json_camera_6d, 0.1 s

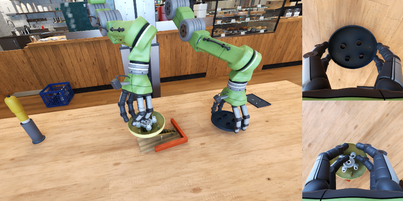R -56 60 467, -11 95 30, -78 -27 57, 16, tips 19 -16 146, 18 16 146, -18 17 146, -18 -17 146. L 325 77 605, 7 84 54, -32 -49 81, 115, tips 19 66 147, 18 -66 147, -18 -66 147, -18 65 147. Base. Camera 437, -7 -84 -53
{"right": {"position": [-0.056, 0.060, 0.467], "rotation": [-0.622, 0.172, -0.764, -0.775, -0.273, 0.570], "gripper": 0.016, "thumb": [0.019, -0.016, 0.146], "index": [0.018, 0.016, 0.146], "middle": [-0.018, 0.017, 0.146], "ring": [-0.018, -0.017, 0.146]}, "left": {"position": [0.325, 0.077, 0.605], "rotation": [-0.946, 0.229, -0.231, -0.317, -0.489, 0.812], "gripper": 0.115, "thumb": [0.019, 0.066, 0.147], "index": [0.018, -0.066, 0.147], "middle": [-0.018, -0.066, 0.147], "ring": [-0.018, 0.065, 0.147]}, "base": [0.000, 0.000, 0.000]}

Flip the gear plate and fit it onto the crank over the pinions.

{"right": {"position": [-0.057, 0.038, 0.453], "rotation": [-0.622, 0.172, -0.764, -0.775, -0.274, 0.569], "gripper": 0.016, "thumb": [0.019, -0.016, 0.146], "index": [0.018, 0.016, 0.146], "middle": [-0.018, 0.017, 0.146], "ring": [-0.018, -0.017, 0.146]}, "left": {"position": [0.321, 0.047, 0.586], "rotation": [-0.946, 0.224, -0.234, -0.317, -0.484, 0.816], "gripper": 0.101, "thumb": [0.018, 0.051, 0.150], "index": [0.019, -0.037, 0.150], "middle": [-0.017, -0.037, 0.150], "ring": [-0.017, 0.033, 0.150]}, "base": [0.000, 0.000, 0.000]}
